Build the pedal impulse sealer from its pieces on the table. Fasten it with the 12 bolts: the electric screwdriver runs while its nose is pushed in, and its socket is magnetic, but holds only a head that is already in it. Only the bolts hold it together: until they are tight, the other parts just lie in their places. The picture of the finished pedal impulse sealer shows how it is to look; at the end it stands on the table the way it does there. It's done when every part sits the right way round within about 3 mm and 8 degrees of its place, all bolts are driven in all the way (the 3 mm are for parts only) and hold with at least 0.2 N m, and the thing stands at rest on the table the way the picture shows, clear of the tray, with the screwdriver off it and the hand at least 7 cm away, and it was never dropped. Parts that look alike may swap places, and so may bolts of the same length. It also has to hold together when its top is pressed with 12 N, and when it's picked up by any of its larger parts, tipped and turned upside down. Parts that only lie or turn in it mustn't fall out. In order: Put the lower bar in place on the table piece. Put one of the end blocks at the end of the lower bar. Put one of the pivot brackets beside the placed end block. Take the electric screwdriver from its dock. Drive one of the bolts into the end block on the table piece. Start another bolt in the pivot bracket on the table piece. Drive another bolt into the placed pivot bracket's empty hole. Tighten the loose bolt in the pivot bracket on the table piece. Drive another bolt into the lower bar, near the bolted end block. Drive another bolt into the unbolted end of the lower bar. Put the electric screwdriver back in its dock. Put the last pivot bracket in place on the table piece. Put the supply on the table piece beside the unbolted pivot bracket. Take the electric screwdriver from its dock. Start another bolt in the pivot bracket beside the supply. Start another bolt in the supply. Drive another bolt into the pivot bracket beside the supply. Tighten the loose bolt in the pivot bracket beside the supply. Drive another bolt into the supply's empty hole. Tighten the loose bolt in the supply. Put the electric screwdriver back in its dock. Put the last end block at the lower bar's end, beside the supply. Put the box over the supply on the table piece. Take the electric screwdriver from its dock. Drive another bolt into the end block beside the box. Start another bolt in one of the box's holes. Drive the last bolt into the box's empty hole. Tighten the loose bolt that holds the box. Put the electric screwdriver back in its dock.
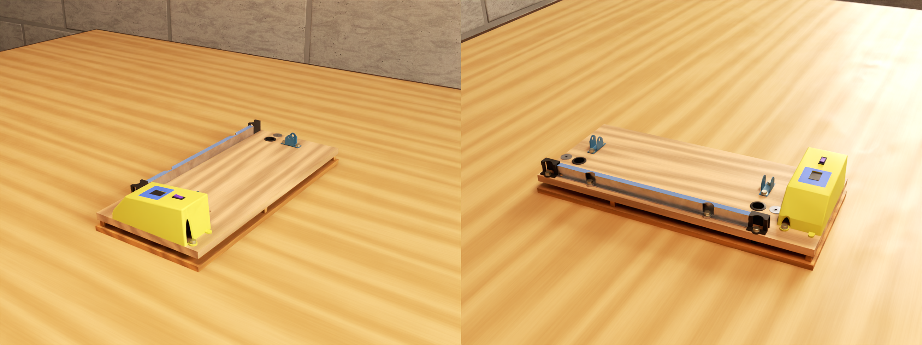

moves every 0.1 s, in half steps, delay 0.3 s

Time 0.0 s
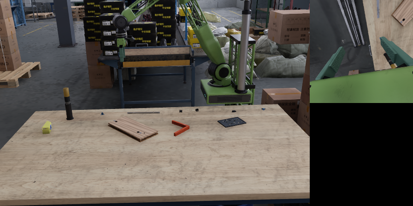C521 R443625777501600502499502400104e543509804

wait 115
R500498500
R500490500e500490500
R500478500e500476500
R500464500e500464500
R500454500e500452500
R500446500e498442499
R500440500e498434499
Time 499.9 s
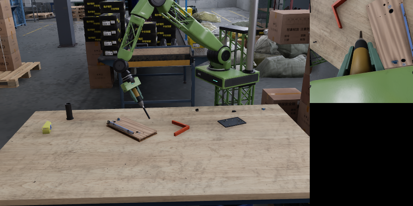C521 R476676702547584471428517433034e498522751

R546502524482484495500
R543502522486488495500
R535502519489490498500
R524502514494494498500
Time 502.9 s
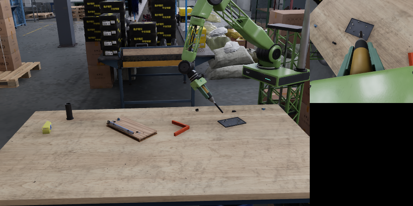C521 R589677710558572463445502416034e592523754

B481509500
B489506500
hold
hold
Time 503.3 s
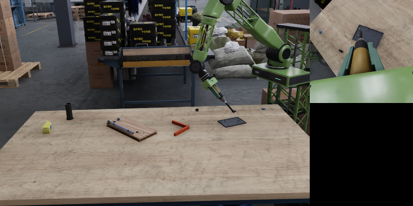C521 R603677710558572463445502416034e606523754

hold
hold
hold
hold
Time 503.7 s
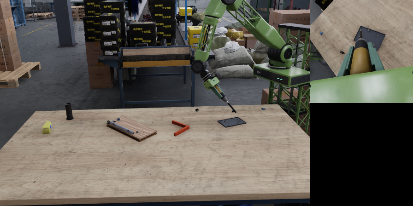C521 R604677710559572464445502416034e607523754

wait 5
R500500500
R504510501
R509520501
R510528500
R510532500
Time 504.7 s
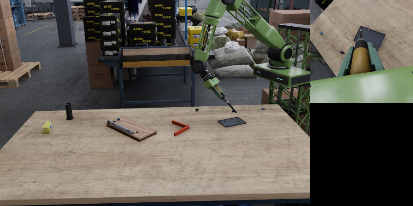C521 R604678710558572463445502416034e606524754

R506528499
R503522499
R500510500
hold
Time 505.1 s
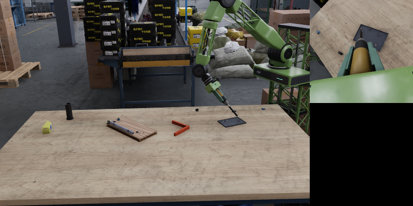C521 R606685709559572463445502416034e604529751

hold
hold
hold
hold
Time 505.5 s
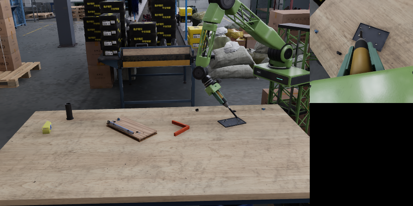C521 R607686709559572463445502416034e603530751

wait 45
R504500498
R509500494
R514500490
R517500490497500501500
R516502491
R514502493
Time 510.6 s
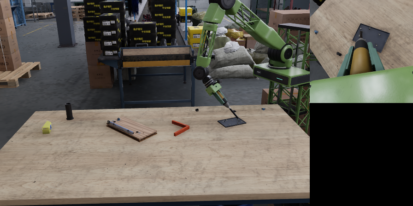C521 R608687708559572463445502416034e604530749

R510504492
R506506495
R504506498
R504504498
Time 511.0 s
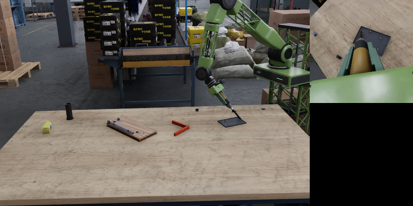C521 R611687706558572463445501416034e604530747

R504504498
R504506498
R504504498
R502504497
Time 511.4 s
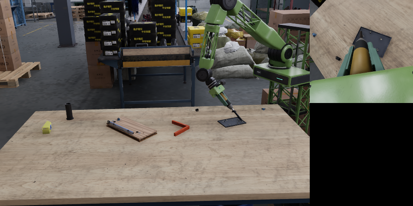C521 R613689705558572463445501416034e604531746

R502504497
hold
hold
R500500500
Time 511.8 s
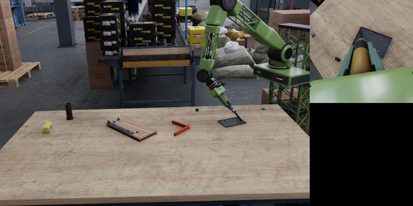C521 R613690705559572463445501416034e604532745

hold
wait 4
R504502505502508501500
R509504511502520501500
R516502516502528501500
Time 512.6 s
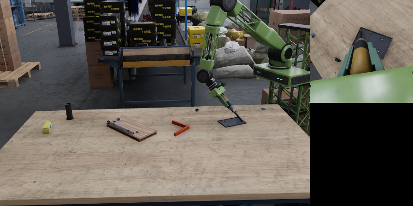C521 R613690705559572462445501416034e604532745

R520502516502532501500
R521502515502534501500
R521500515503534502500
R523500516503534502500
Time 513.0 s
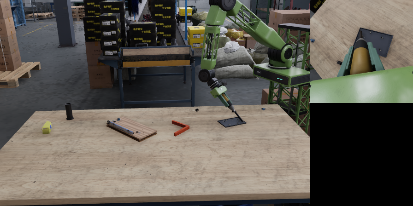C521 R617690707551571451430501429034e603531749

R524502514502534501500
R524502511503534499500
R523500509503532499500
R517500507503522502500
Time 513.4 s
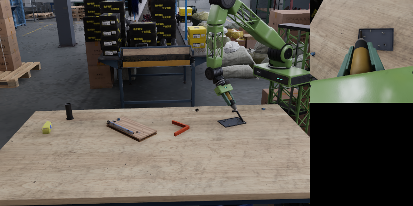C521 R622690710535571439413501450034e603529751

hold
hold
hold
R500502500503500499500
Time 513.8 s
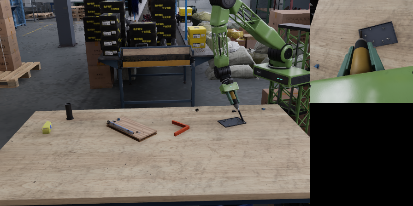C521 R625690711525572435406501465034e604529750

hold
hold
hold
hold
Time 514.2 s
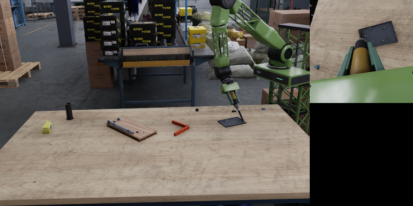C521 R625690711525571435406501465034e604529750

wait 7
R500502500
R500504500508512488500
R502504501512530475500
R504502501515538467500
R504502501515538467500
R502502501512526479500
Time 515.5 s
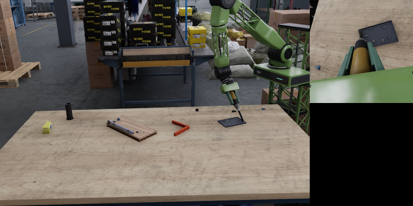C521 R625691711526571434404509472034e604529750

hold
R497502501499484516500
R496502499492460536500
R496502499488450545500
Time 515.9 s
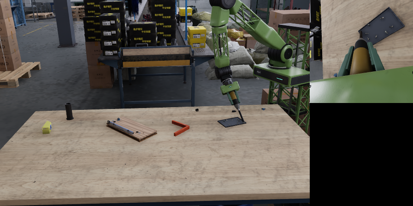C521 R626690712525571434404529495034e604529750

R496502499486448549500
R496502499486448549500
R495502497487450547500
R497500498492466533500
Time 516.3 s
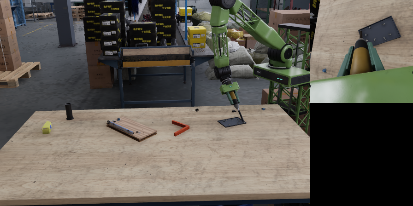C521 R625691711526571435406502465034e604529750

R498502499499488512500
R500502500509516487500
R502502501516540465500
R504502501519550457500
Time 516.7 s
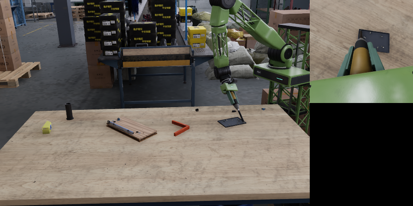C521 R624690711525571435424473441034e604529750

R504502501519552455500
R503502502516542462500
R503502502510526478500
R502504501501498503500
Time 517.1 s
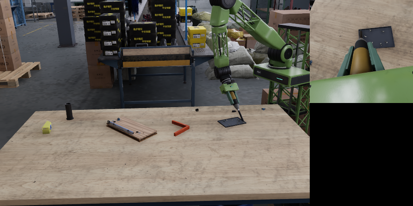C521 R625690711525571435405505469034e604529750

R499506502489470527500
R496508502484460535500
R497508501484462535500
R499508502490486510500
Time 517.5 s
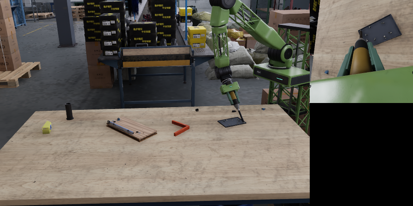C521 R625691711525570433405505470034e603530750

R499510504499516480500
R500512507503532461500
R501512506504534459500
R499512504496512485500
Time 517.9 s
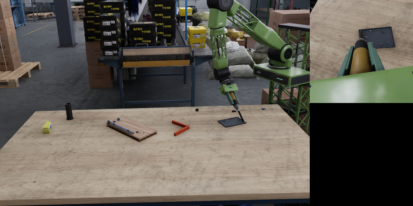C521 R625692712527566430408497461034e598535752

R498512503483484518500
R495512504480474530500
R496510502482478526500
R498510503488492507500
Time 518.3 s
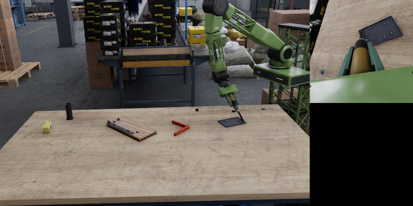C521 R625694713529559425405509471034e592542755

R499512504494508484500
R499508502498510482500
hold
R501498498
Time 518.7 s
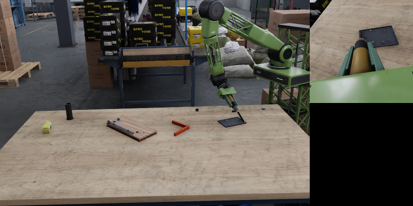C521 R624696714531552420408495462034e586549758

hold
hold
hold
R501498503
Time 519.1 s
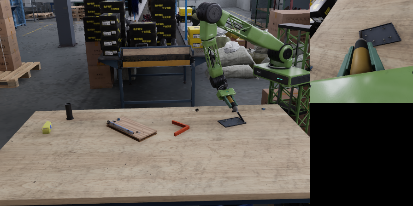C521 R624697714531550419406501465034e585550758

R499496504
R499488504504500501500
R498480503511500502500
R501468496517500507500
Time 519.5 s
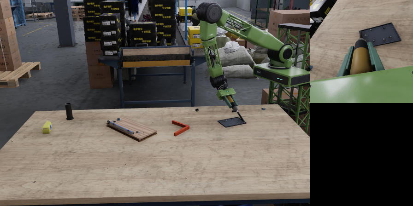C521 R624696715531551419406501465034e585550759

R499460487523500509500
R496456481529500510500
R491456482533500513500
R489460480531500511500
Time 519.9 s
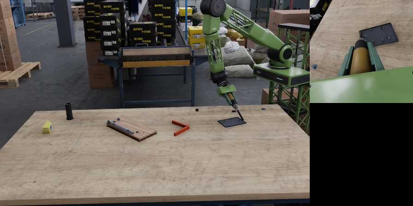C521 R624690714529561426406501465034e596535756

R490466483527500511500
R489476488520500509500
R491484492515500506500
R496492495
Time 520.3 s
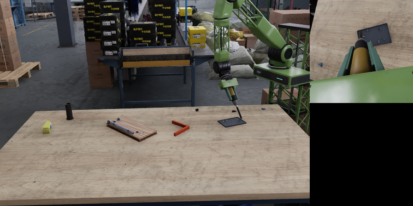C521 R621682710523579443406501465034e615516751

hold
hold
R500498500
hold
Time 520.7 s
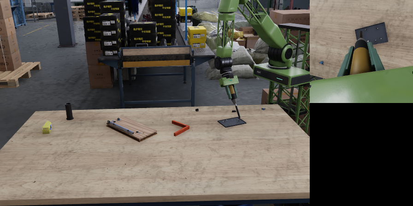C521 R620680709521583448406501465034e620512750

hold
hold
hold
hold
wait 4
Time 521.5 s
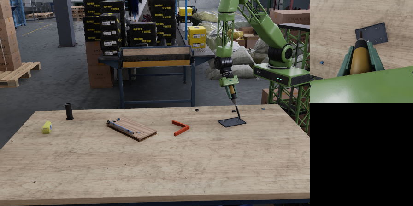C521 R620680709521583448406501465034e620512750

hold
hold
hold
hold
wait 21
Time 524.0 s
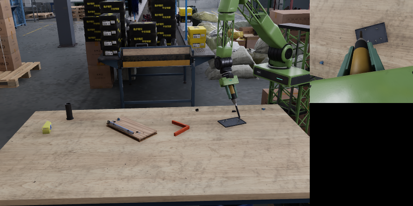C521 R620680709521583448406501465034e620512750

hold
hold
hold
hold
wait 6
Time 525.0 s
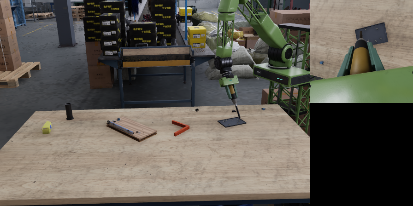C521 R620680709521583448406501465034e620512750

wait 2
R492488502502502501500
R482476502
R459474503506506499500
R432478504508512498500
R416480503513520499500
R410482504517524500500
